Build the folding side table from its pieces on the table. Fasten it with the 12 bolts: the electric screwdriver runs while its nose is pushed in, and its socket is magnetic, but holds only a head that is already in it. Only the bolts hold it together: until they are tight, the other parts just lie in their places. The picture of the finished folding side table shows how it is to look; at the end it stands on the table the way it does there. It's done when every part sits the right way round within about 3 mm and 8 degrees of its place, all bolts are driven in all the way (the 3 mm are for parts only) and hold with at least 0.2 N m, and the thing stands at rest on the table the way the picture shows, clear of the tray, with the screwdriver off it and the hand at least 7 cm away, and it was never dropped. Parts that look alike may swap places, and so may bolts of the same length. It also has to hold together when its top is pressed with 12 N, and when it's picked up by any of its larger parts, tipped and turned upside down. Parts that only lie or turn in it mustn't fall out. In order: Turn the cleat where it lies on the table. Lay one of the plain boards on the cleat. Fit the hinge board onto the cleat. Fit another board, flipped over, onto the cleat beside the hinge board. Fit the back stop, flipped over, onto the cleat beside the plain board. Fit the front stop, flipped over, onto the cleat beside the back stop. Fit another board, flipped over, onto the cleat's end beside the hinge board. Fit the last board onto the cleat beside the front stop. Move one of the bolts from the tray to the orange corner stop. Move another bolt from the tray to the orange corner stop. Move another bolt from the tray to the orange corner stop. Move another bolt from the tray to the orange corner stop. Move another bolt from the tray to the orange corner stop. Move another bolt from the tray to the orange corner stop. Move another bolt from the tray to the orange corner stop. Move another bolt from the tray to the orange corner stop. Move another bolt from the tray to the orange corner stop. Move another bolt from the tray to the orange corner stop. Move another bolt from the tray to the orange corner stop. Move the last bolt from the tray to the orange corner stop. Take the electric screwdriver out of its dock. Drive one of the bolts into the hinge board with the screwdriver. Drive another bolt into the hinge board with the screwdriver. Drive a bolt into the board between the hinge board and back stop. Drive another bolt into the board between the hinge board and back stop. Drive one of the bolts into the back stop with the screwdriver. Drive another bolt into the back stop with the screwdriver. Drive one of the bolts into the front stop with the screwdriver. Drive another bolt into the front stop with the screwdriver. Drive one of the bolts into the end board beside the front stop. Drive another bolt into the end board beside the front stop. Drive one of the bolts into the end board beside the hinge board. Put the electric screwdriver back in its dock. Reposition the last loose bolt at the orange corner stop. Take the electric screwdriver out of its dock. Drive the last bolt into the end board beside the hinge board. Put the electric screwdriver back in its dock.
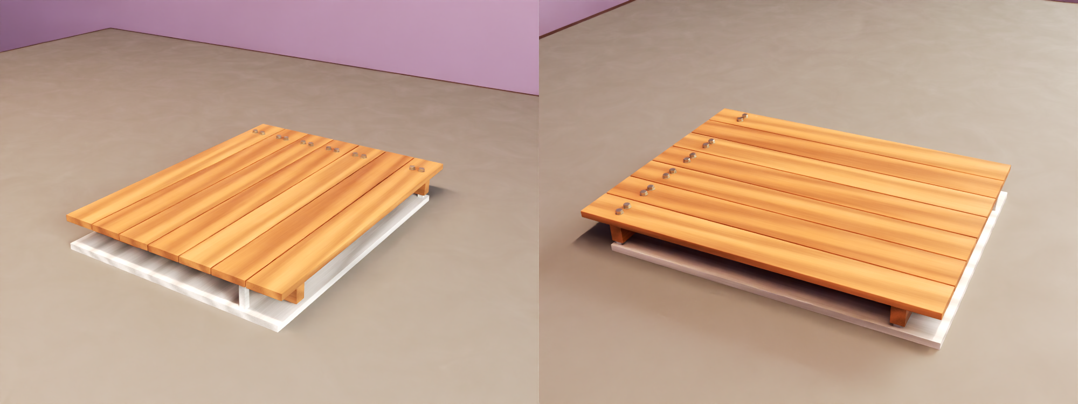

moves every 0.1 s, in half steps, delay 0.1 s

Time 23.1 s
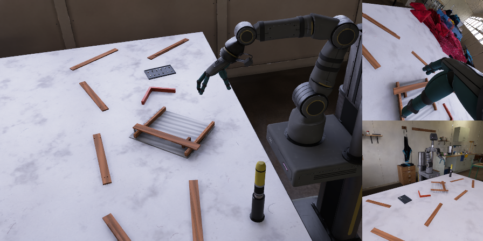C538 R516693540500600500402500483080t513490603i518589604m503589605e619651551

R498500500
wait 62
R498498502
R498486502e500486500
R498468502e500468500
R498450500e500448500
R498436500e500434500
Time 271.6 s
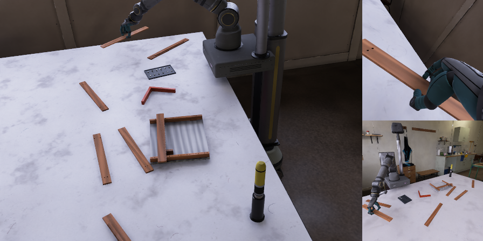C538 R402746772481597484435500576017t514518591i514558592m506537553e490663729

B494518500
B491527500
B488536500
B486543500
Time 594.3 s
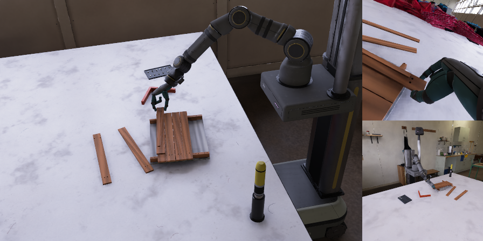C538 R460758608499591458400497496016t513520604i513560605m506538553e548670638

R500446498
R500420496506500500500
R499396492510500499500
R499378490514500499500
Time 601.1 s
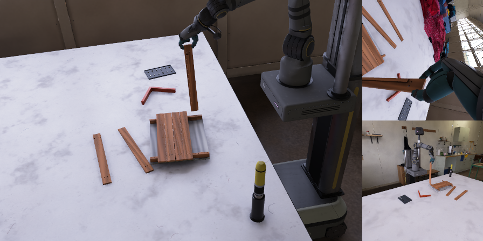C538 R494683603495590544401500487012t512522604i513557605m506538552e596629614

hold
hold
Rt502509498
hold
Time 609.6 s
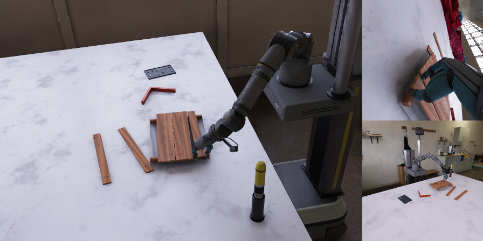C538 R502757530494593538401500485013t513522604i513557605m506538552e577668565

R498510502
R498508500
hold
hold
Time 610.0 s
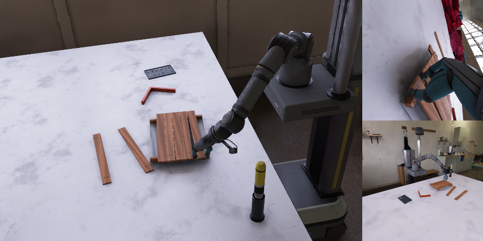C538 R502759530494593538401500485013t513522604i513557605m506538552e576670564

R500500502
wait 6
Rt500505499i500495499
Rt500501500i500499500
Rt500499500i500501500
Rt500498500i500501500
Rt500498500i500502500
Rt500497500i500502500
Rt500496500i500504500
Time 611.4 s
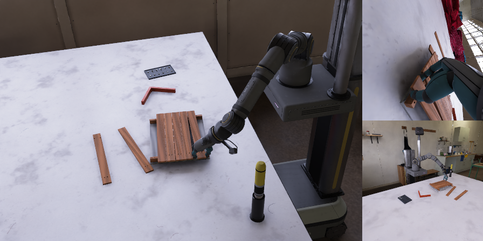C538 R502759530494593537401500485017t513519605i513560605m506538552e576669564

Ri500503500m500499504
Rm500498506
Rm500498506
Rm500500505
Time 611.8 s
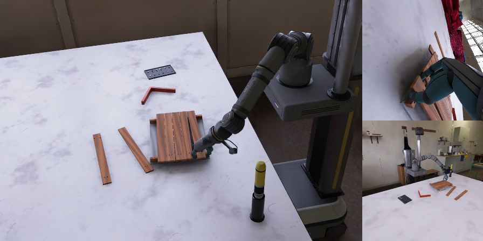C538 R502759530494593537401500485021t513516605i513563605m506536558e576669564

Rm500500504
hold
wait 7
R500492502
R500482502t500499500i500501500
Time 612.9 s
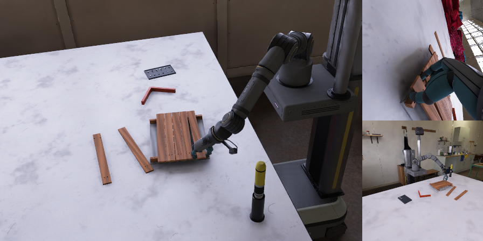C538 R502759530494593537401500485021t513516605i513563605m506536562e577669564

R499476508492500501500t500493500i500507500
R497474514482502501500t500492500i500507500
R496476524470502504500
R496482532460502507500
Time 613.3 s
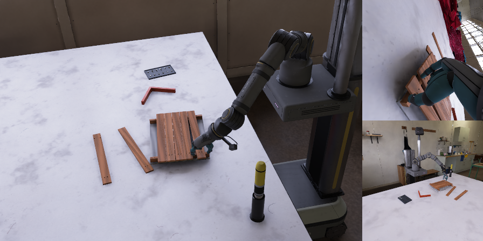C538 R502756531494594533401499485030t513510605i513569605m506536562e577666565

R496486536454502507500i500501500
R497490538450500505500
R497492538450502505500
R497496540450502505500
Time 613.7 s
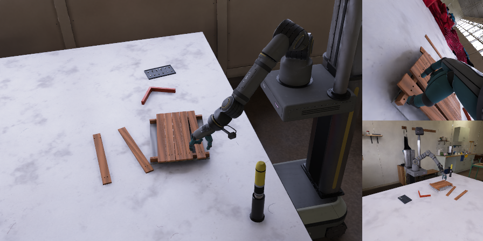C538 R501754536490599507401491488033t513508605i513570605m506536562e583658568

R499496538452502505500
R498496536454502505500
R498502528464500504500
R497514520476500504500
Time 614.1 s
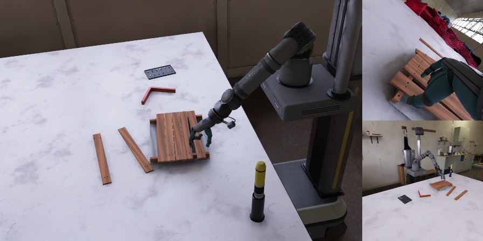C538 R501754540488598485401486491033t513508605i513570605m506536562e590660564

R495520510
R490522505
R484516501
R480508501
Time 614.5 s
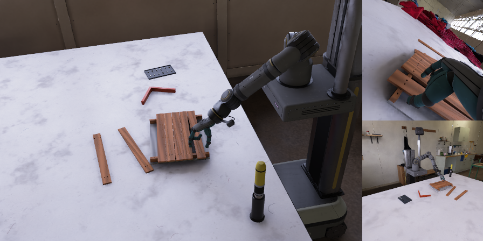C538 R500757541486597478402484492033t513508605i513570605m506536562e592667559

R478502500
R478500500
R480500499
hold
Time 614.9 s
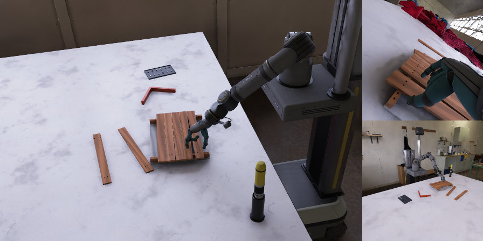C538 R497757541486597478402484492033t513507605i513570605m506536562e589667560

R492500501
hold
hold
hold
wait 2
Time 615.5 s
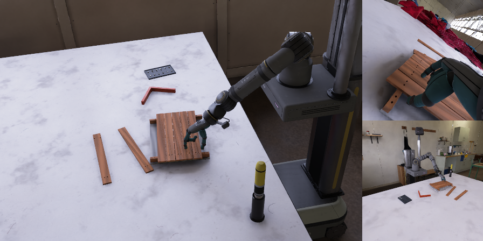C538 R496757541486597478402484492033t513507605i513570605m506536562e588668560

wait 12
R502500502
R506498504
R511494507502500500500
R511488515504502500500
R507486538510502501500e514488503
R499488568518504503500
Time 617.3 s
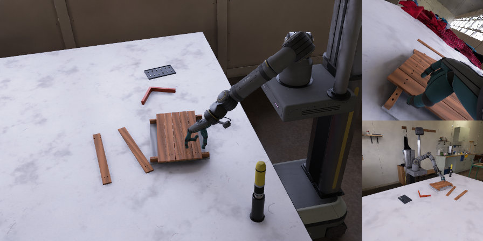C538 R497757542486597479402484492033t513507605i513570605m506536562e590666560

R494492595526504502500
R492496611532506502500
R490498617534506502500e498500500
R488498617534506502500
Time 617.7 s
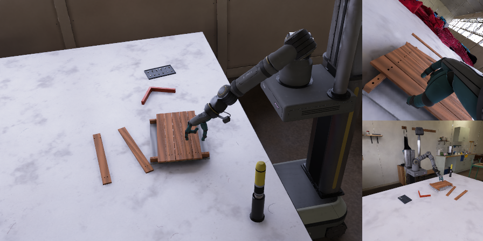C538 R496755556484598492402484492033t513507605i513570605m506536562e590665561

R488500615534506504500
R488500615534506504500
R488502617534506504500
R488502617534506502500
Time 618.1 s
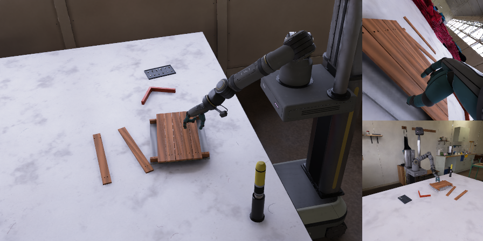C538 R495756572483598508402484492033t513507605i513570605m506536562e590667560

R490502619534506502500e489540487
R492498617534504502500
R493502601530504502500
R495508573522504502500
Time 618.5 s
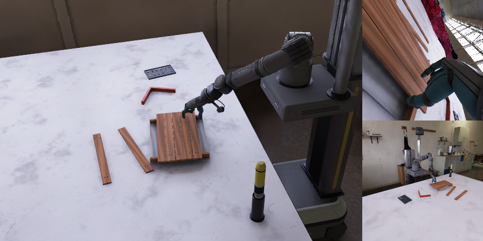C538 R493756593483594529402484492033t513507605i513570605m506536562e588674558

R493512543
R489510521
R487506509
R488502503
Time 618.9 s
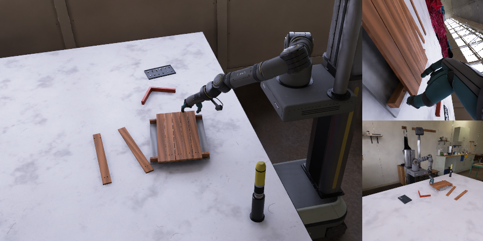C538 R492757600482592536402484492033t513507605i513570605m506536562e586678557

hold
R496500502
hold
hold
hold
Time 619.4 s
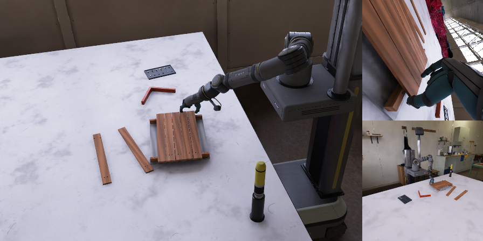C538 R491757600482592536402484492033t513507605i513570605m506536562e585678557

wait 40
R502498502
R504492502
R504484502
R504474502
R502466504
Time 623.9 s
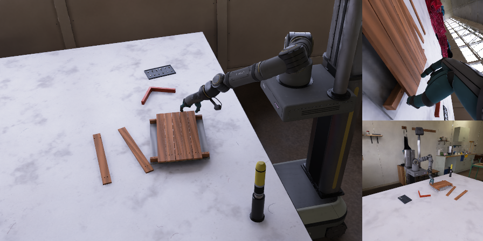C538 R492756600482592536402484493033t513507605i513570605m506536562e586676558

R500466502
R500470502
R500480502
hold
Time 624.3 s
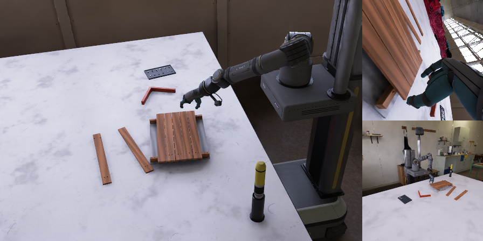C538 R492751600482592536402484492033t513507605i513570605m506536562e587671559

hold
hold
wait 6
B501501500
B504507500
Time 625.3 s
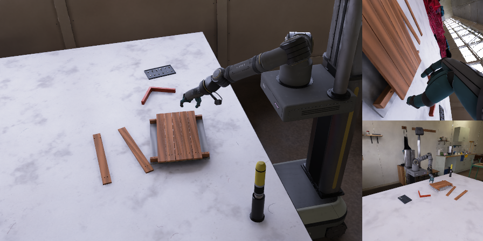C538 R492750600482592536402484492033t513507605i513570605m506536562e587670560

B509516500
B515527500
B521536500
B526544499
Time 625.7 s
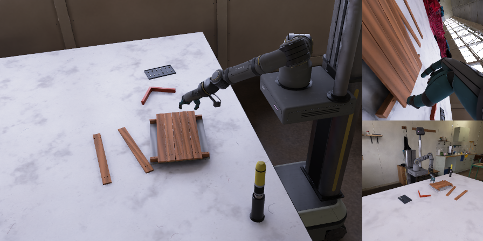C538 R489750593482592536402484492033t513507605i513570605m506536562e583670549

B530551499
B533557500
B535561500
B536562499
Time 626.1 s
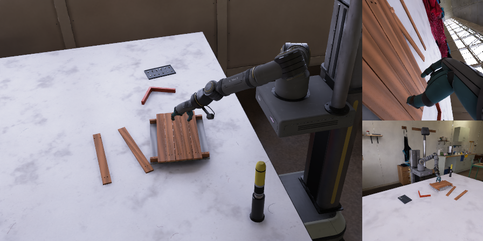C538 R482750573482592536402484493033t513507605i513570605m506536562e576670532

B536563499
B536561500
B534559500
B531554499
